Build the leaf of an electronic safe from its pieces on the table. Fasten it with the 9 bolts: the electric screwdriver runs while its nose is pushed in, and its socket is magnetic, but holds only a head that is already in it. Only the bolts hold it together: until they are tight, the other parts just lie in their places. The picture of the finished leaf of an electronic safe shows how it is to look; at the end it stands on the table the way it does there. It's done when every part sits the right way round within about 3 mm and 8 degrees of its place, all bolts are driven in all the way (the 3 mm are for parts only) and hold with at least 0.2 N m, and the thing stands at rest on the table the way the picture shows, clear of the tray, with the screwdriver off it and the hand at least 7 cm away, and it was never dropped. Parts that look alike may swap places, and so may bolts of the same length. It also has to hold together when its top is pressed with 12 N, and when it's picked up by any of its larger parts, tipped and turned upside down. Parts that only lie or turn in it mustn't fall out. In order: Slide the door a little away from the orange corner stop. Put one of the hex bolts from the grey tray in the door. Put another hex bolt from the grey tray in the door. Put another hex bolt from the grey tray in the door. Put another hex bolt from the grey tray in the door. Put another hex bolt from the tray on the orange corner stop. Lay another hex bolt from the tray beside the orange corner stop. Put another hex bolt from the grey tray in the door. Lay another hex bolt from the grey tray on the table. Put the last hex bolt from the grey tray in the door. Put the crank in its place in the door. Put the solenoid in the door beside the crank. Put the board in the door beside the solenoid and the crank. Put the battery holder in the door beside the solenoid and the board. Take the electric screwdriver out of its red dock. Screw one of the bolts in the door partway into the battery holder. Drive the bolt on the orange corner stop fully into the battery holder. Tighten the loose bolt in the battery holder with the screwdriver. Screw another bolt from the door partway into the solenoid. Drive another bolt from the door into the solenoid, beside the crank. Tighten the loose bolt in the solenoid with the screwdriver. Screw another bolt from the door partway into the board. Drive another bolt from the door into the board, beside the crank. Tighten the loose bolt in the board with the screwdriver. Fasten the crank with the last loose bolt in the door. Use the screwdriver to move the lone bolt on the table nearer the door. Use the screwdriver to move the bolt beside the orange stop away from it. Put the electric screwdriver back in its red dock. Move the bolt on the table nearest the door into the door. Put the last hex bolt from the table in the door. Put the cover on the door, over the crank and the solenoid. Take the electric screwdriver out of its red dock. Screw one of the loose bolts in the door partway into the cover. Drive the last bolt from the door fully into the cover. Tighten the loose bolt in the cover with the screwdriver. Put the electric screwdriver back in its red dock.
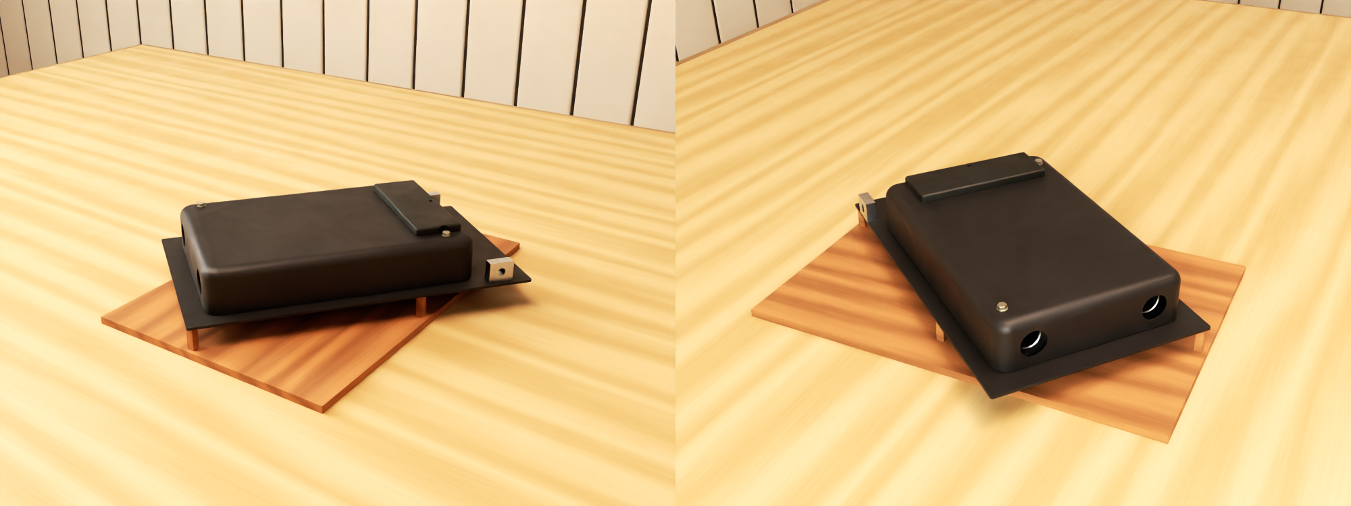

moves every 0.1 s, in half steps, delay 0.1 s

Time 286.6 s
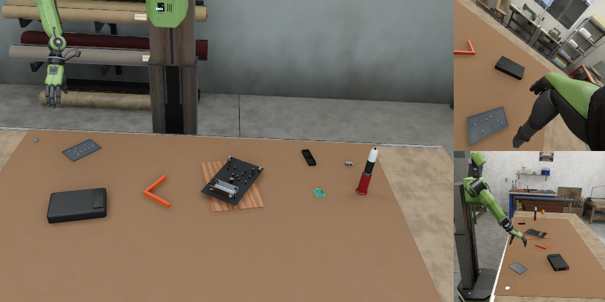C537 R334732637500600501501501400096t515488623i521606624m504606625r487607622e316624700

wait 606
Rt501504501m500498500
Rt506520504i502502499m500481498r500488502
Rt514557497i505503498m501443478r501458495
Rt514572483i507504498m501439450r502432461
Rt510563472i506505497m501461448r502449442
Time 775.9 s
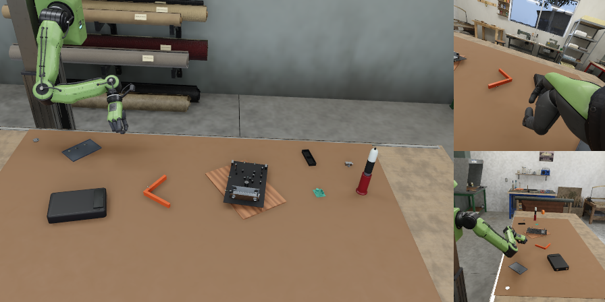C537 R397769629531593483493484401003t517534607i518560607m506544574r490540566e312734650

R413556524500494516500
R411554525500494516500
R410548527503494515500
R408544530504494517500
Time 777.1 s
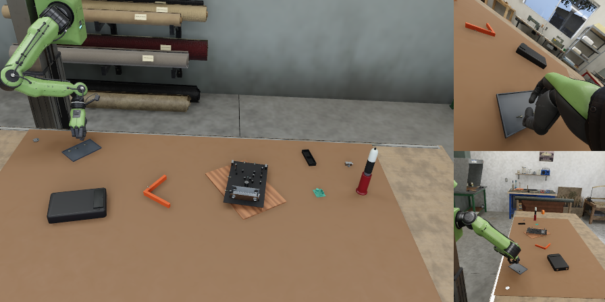C537 R345789644504599490508490401003t517534607i518560607m506544574r490540566e282715643

R488504505
hold
hold
hold
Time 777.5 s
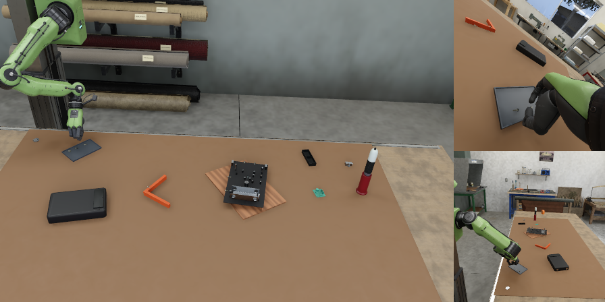C537 R342790645502600491509491401003t517534607i518560607m506544574r490540566e280714643

hold
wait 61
R502502501
R507512501502500501500
R513522500504502501500
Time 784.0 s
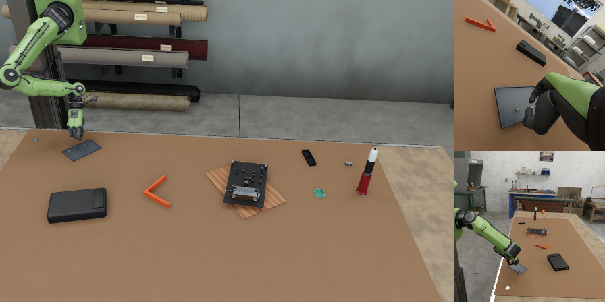C537 R343791645502600492509492401003t517534607i518560607m506544574r490540566e280714643

R514526499504502501500
R513526500504500501500
R510526501504498501500
R507522501504496501500
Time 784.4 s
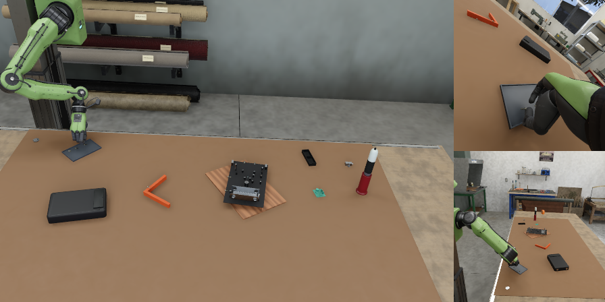C537 R345796645501600495508495400003t517534607i518560607m506544574r490540566e279721647

R503516500
R500512500502500501500
R502510501502504501500
R502506501
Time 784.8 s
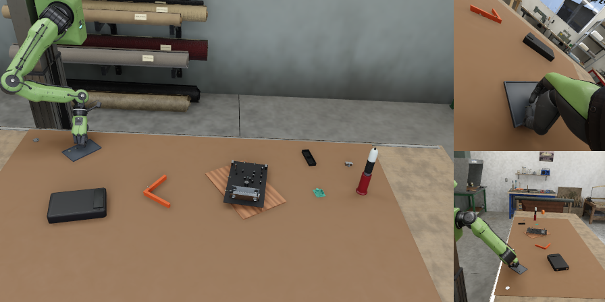C537 R346800645500600497509497400003t517534607i518560607m506544574r490540566e278724650

R502502501500502500500
R499502502500502500500
hold
R500500500
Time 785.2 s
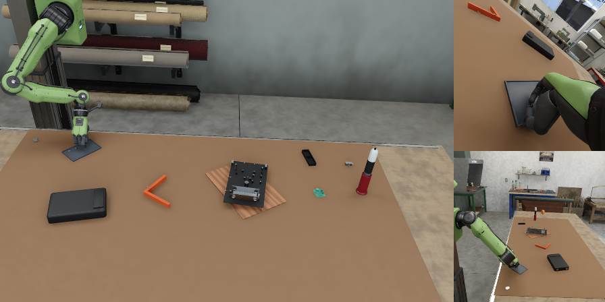C537 R346800646500600498507498400003t517534607i518560607m506544574r490540566e278726651

Rt501500499
Rt500504499i500496500
Rt500504500
Ri500496500
Rt500502500i500495500
hold
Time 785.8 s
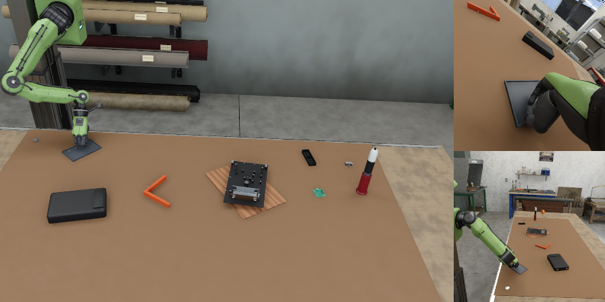C537 R346800646500600498507498400000t517537606i519557608m506544574r490540566e278726651

Rt500502500i500495500
Rt500503500
Rt500504500i500498500
R500500500t500500499i500498499
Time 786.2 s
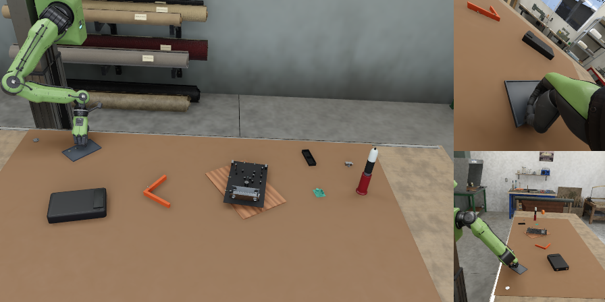C537 R346800646500600498507498400000t517539607i519552609m506544574r490540566e278726651

Rt501502498i501496497m500500499r500500499
R498502499t501504496i501494495m500500497r500500497
Rt501506497i501494496m500500497
R500502500m500500497r500500497
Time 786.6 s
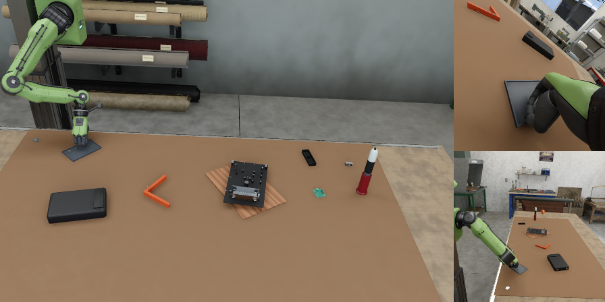C537 R346800645500600498507498400000t518539606i519552608m506544573r490540565e278726651

Rm500500497r500500497
Rm500500497r500500497
Rm500500497r500500497
Rm500500497r500501497
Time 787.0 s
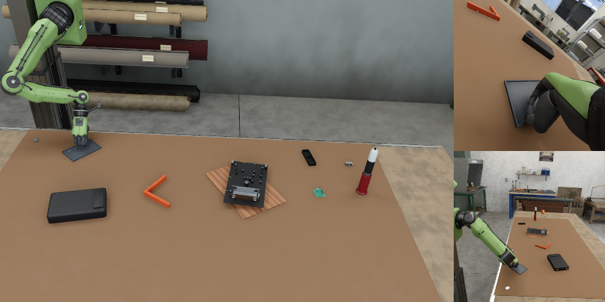C537 R346800645500600498507498400000t518539606i519552608m507544569r490540561e278726651

Rm500500497r500501497
Rm500500497
Rr500501498
Rm500501498
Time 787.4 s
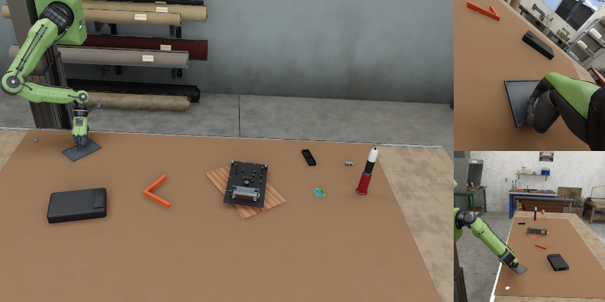C537 R346800645500600498507498400000t518539606i519552608m507544564r490542556e278726651

Rr500501499
Rr500502499
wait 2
R500498500
R500492500
R500486500498500499500
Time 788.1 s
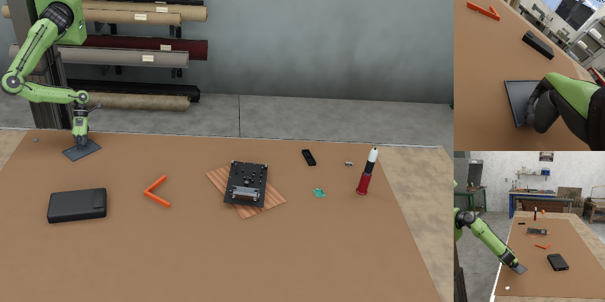C537 R346800645500600497507497400000t518539606i519552608m507545563r490544555e278725651

R500482500496500499500
R500478500
R502474501496498499500
R503468500494498498500
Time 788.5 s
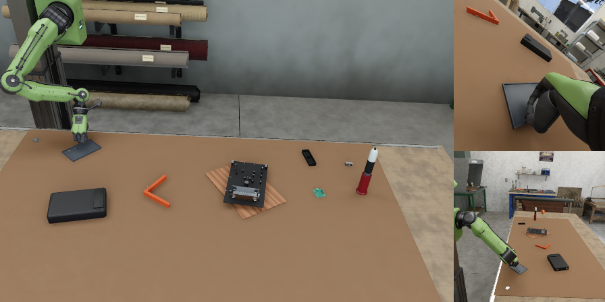C537 R346796645500600495507495400000t518539606i519552608m507545563r490544555e279722648

R501464498494500498500
R500476500496500499500
hold
hold
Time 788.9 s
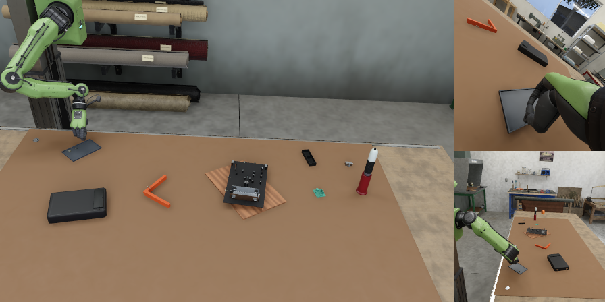C537 R346791645502600491508491401000t518539606i519552608m507545563r490544555e280719645

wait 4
Rt500505497
hold
hold
hold
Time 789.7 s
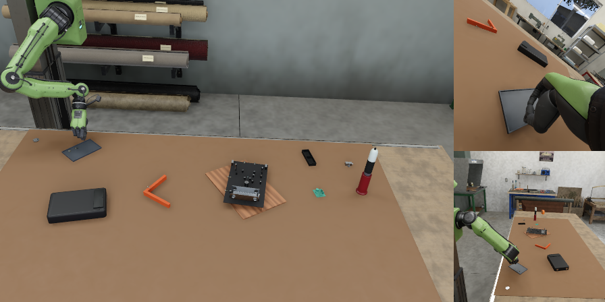C537 R346791645502600491508491401000t517539606i519552608m507545563r490544555e280719645

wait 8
E491497
E467488
E434476
E404466
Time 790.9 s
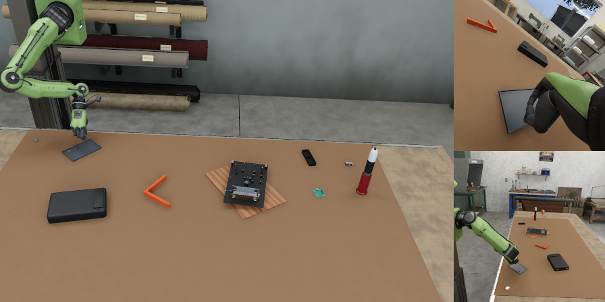C537 R346791645502600491508491401000t517539606i519552608m507545563r490544555e280719645

E390461
E396463
E422472
hold
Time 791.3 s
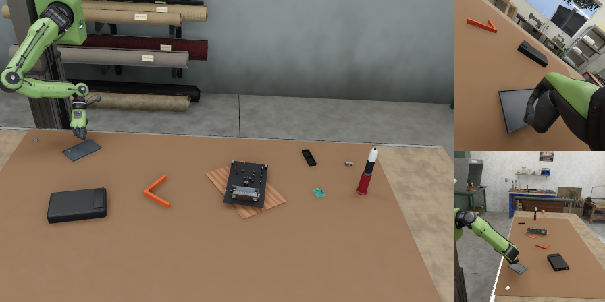C537 R346791645502600491508491401000t517539606i519552608m507545563r490544555e280719645

hold
hold
Ri502493496
hold
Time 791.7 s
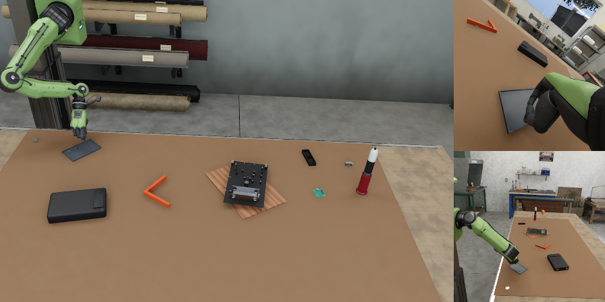C537 R346791645502600491508491401000t517539606i519552608m507545563r490544555e280719645

hold
hold
Rt502506497
B502500500
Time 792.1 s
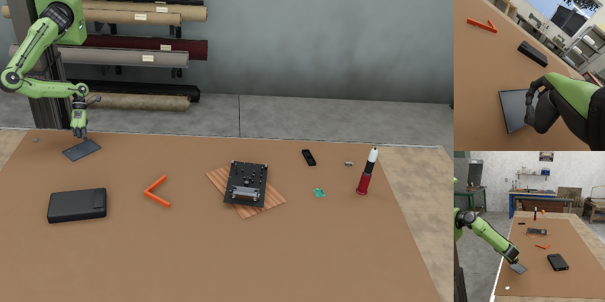C537 R346791645502600491508491401000t516539606i523551608m507545563r490544555e280719645

B507500500
R502500500i497494495 B514500500
B520500500
Rt503506497 B527500501
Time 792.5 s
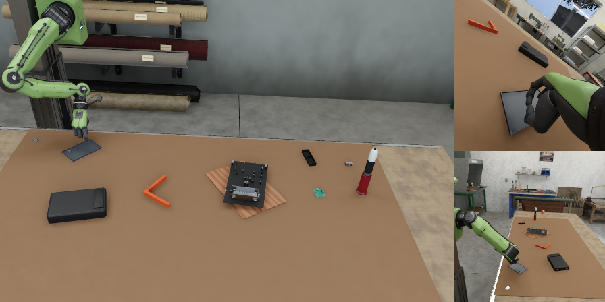C537 R349791645502600491508491401000t517539606i521551608m507545563r490544555e283719645

Rt502506497i501495497 B532500501
R502500500 B538500501
B544500501
B550500501
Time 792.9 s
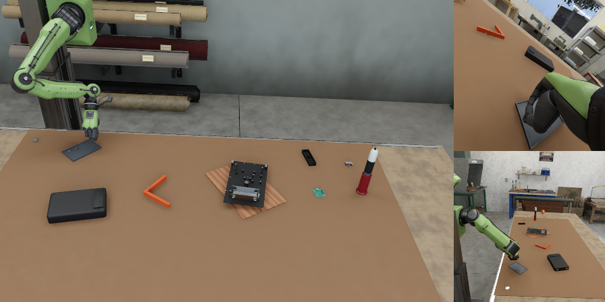C537 R364791645502600491508491401000t518539607i519551608m507545563r490544555e301719645

B554500501
B558500501
B562500501
B566500501
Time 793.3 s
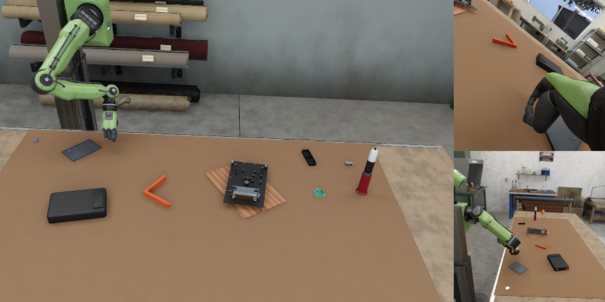C537 R387791645502600491508491401000t518539607i519551608m507545563r490544555e325719645

B569500501
Rt500506497 B572500501
B574500501
B576500501
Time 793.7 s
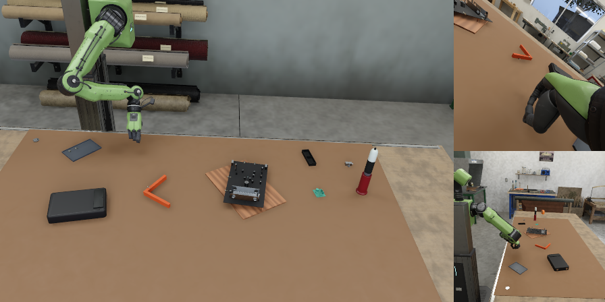C537 R413791645502600491508491401000t518539607i519551608m507545563r490544555e347719645

B577500501
B578500501
B578500502
R502498500 B578500502
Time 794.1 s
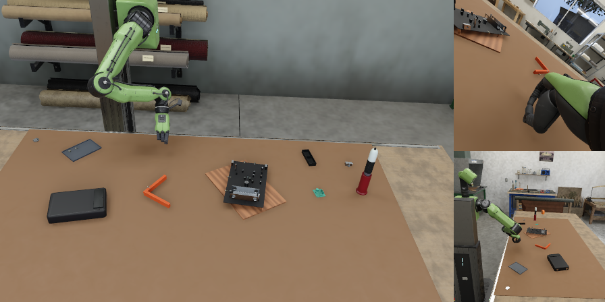C537 R445791645502600491509491401000t518539607i519551608m507545563r490544555e379719645

B577500502
B574500501
R498500502 B572500501
B570500501
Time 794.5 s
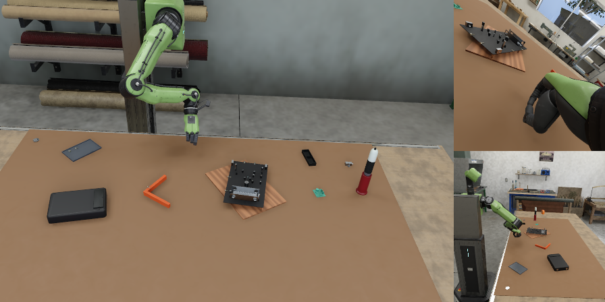C537 R477791645502600491509491401000t518539607i519551608m507545563r490544555e411719645

R498500500 B567500501
B564500501
B560500501
B556500501
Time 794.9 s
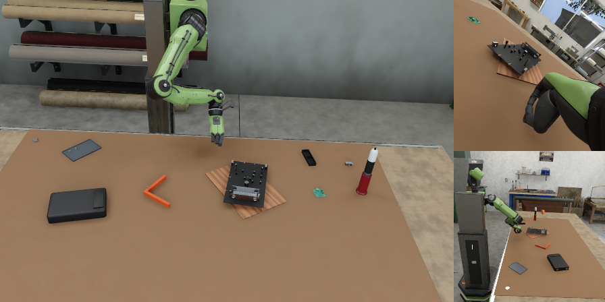C537 R505791645502600491509491401000t518539607i519551608m507545563r490544555e439719645

B551500501
B546500501
B540500501
Rt500506496 B534500500
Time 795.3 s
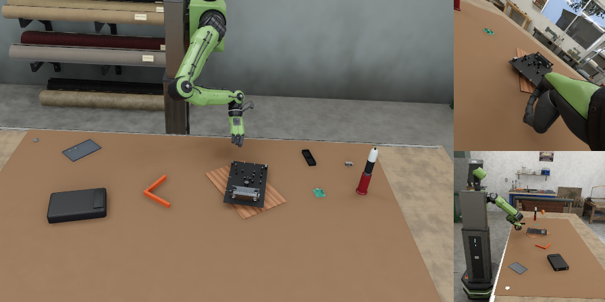C537 R527791646502600491510491401000t518539607i519551608m507545563r490544555e461719645

B528500500
B522500500
B516500500
B510500500
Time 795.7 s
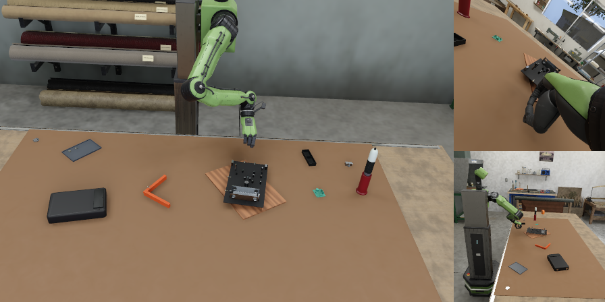C537 R540791646502600491510491401000t518539606i519551608m507545563r490544555e473719645

hold
hold
hold
hold
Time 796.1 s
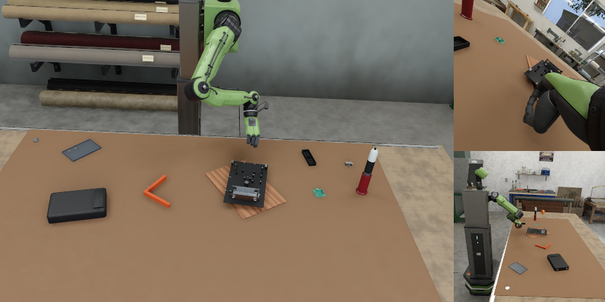C537 R542791646502600491510491401000t518539606i519551608m507545563r490544555e476719645

R500500500
hold
hold
hold
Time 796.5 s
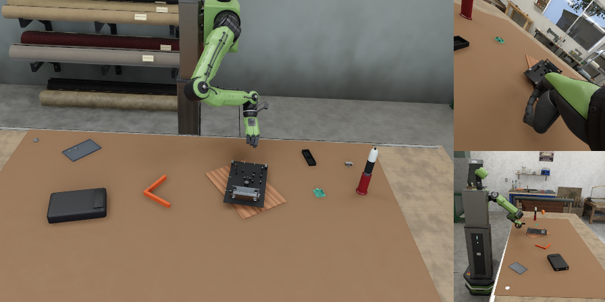C537 R542791646502600491510491401000t518539606i519551608m507545563r490544555e476719645

hold
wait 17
Rt499506496
hold
hold
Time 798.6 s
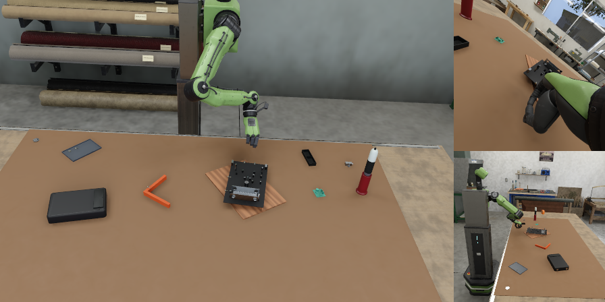C537 R542791646502600491510491401000t518539606i519551608m507545563r490544555e476719645

hold
hold
Rt501506497
hold
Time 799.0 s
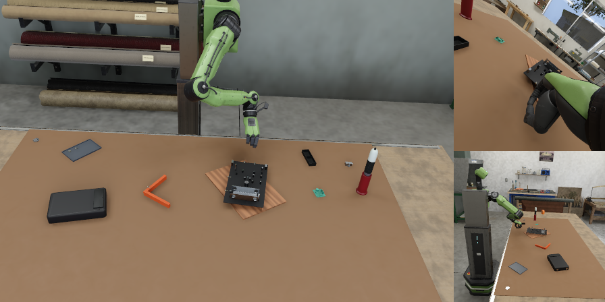C537 R542791646502600491510491401000t517539606i519552608m507545563r490544555e476719645

hold
hold
hold
hold
hold
hold
hold
hold
hold
hold
hold
hold
hold
hold
hold
hold
Ri501494496
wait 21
R500492500
R500478500e500480500
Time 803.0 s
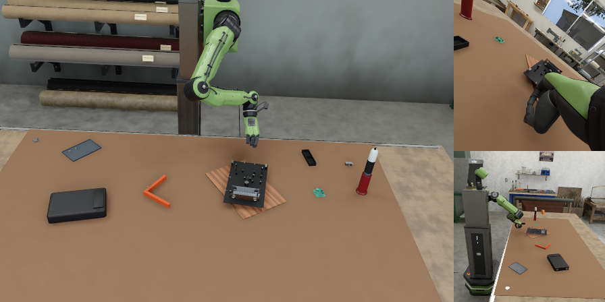C537 R542791646502600491510491401000t517539606i519552608m507545563r490544555e476719645

R500466500e500466502
R500462500e498460502
R500474500
R500488500
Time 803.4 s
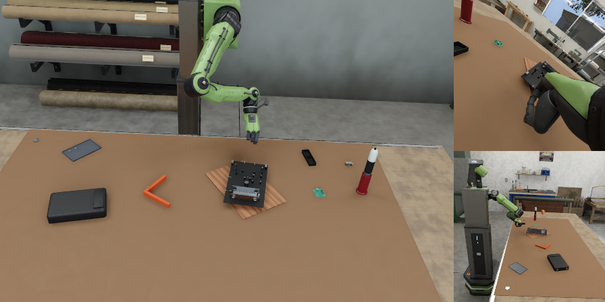C537 R542785646502600491510491401000t517539606i519552608m507545563r490544555e476713645

hold
hold
hold
hold
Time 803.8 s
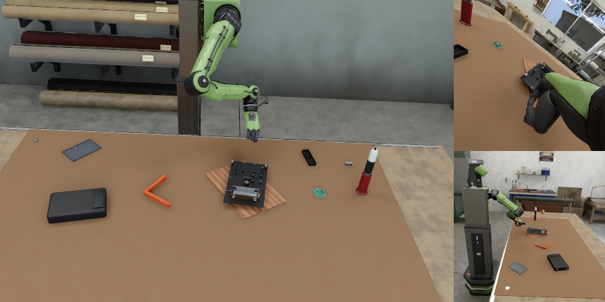C537 R542784646502600491510491401000t517539606i519552608m507545563r490544555e476712644

hold
R502498500500498502500
R506488501497486510500t501505498
R510478503494476519500
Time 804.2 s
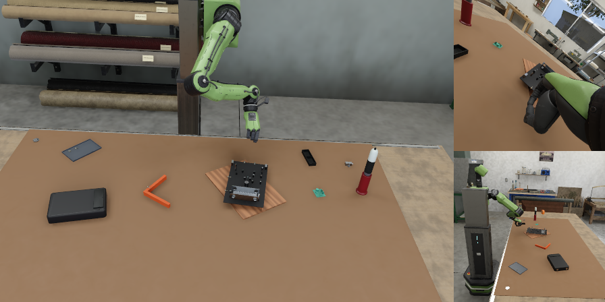C537 R542783646502600491510491401000t517539606i519552608m507545563r490544555e476712644

R512472503493470523500
R509472505493470525500
R508472503491470525500
R510472503491472525500
